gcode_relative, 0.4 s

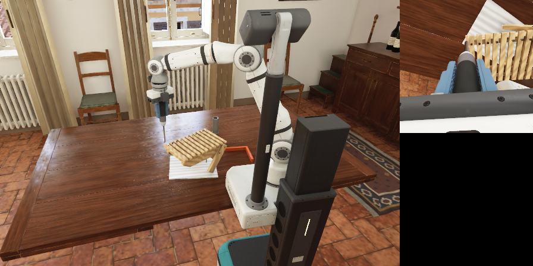R 307 483 338, 0 0 -100, 48 -88 0, 31. Base. Camera -795 508 874, 85 -15 -50, -18 -98 0

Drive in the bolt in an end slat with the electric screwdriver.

G91 G1 X0.8 Y-0.2 Z-14.3 A0.0 B0.0 C0.0 S0.5
